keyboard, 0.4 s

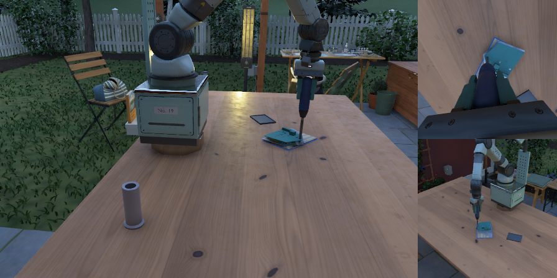R 340 291 1125, 0 100 1, -97 0 23, 35. Camera 1241, 0 38 93, 100 0 0

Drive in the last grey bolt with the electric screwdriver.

> d1 r5 x16
